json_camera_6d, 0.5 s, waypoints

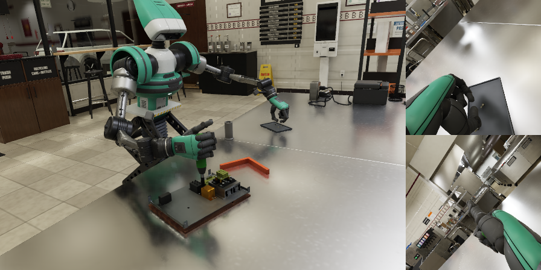R 41 -5 882, 87 -26 42, 47 15 -87, 0, tips 66 95 80, 22 43 75, 5 41 74, -12 39 73, -29 45 75. L 400 -64 1522, 6 94 32, -69 -19 70, 2, tips 17 -34 106, 18 -60 108, 7 -43 73, -10 -40 66, -21 -40 59. Base. Camera 484, -6 -94 -32
{"right": {"position": [0.041, -0.005, 0.882], "rotation": [-0.167, -0.953, -0.253, 0.465, 0.150, -0.872], "gripper": 0.000, "thumb": [0.066, 0.095, 0.080], "index": [0.022, 0.043, 0.075], "middle": [0.005, 0.041, 0.074], "ring": [-0.012, 0.039, 0.073], "little": [-0.029, 0.045, 0.075]}, "left": {"position": [0.400, -0.064, 1.522], "rotation": [-0.725, 0.266, -0.636, -0.686, -0.194, 0.701], "gripper": 0.002, "thumb": [0.017, -0.034, 0.106], "index": [0.018, -0.060, 0.108], "middle": [0.007, -0.043, 0.073], "ring": [-0.010, -0.040, 0.066], "little": [-0.021, -0.040, 0.059]}, "base": [0.000, 0.000, 0.000]}

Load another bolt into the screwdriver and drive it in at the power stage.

{"right": {"position": [0.041, -0.004, 0.882], "rotation": [-0.164, -0.953, -0.255, 0.465, 0.153, -0.872], "gripper": 0.000, "thumb": [0.064, 0.095, 0.080], "index": [0.022, 0.044, 0.072], "middle": [0.005, 0.042, 0.070], "ring": [-0.012, 0.041, 0.071], "little": [-0.029, 0.045, 0.074]}, "left": {"position": [0.402, -0.067, 1.521], "rotation": [-0.725, 0.265, -0.636, -0.686, -0.194, 0.701], "gripper": 0.004, "thumb": [0.017, -0.033, 0.106], "index": [0.018, -0.060, 0.108], "middle": [0.007, -0.044, 0.074], "ring": [-0.010, -0.040, 0.066], "little": [-0.021, -0.039, 0.060]}, "base": [0.000, 0.000, 0.000]}
